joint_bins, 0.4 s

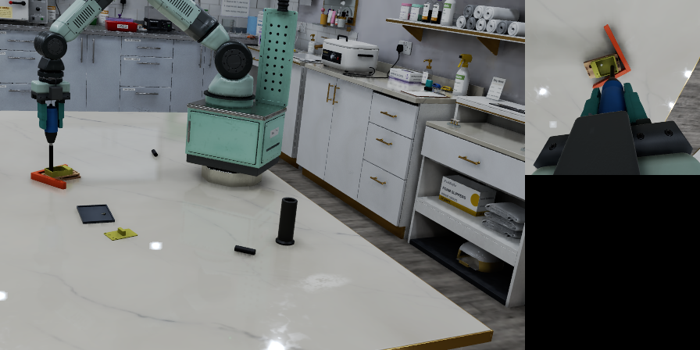R joints 62 48 21 92 -22 44 -93, 356 -426 167, 0 1 -100, 88 -47 0, 37. Camera 1778 732 598, -90 -32 -29, -36 93 10

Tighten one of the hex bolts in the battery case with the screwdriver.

128 129 128 128 128 127 128 1
